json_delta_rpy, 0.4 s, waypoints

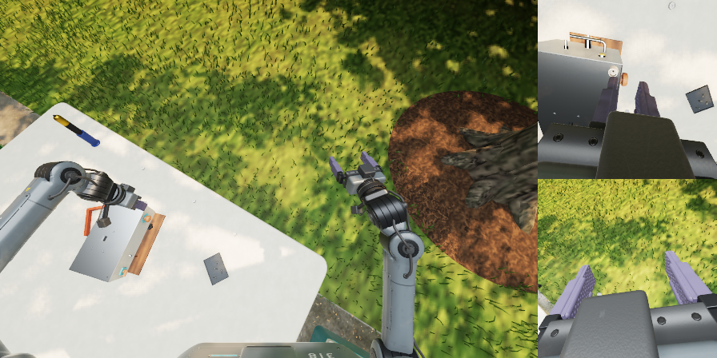R 506 -248 1184, 89 15 -43, 17 -99 0, 94. L 403 490 1006, 0 0 -100, -27 -96 0, 25. Base. Head 0 69. Camera 216 0 1760, 36 0 -93, 0 -100 0

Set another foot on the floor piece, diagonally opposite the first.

{"right": {"position": {"x": -0.1, "y": -0.5, "z": -0.1}, "rotation": {"roll": 0.0, "pitch": 0.1, "yaw": 0.0}}, "left": {"position": {"x": -38.5, "y": -156.7, "z": -39.4}, "rotation": {"roll": 0.0, "pitch": 0.1, "yaw": -0.1}, "grip": 0.32}, "base": {"forward": 0.0, "left": -0.1, "turn_left": 0.0}, "head": {"pan": -0.1, "tilt": 0.0}}
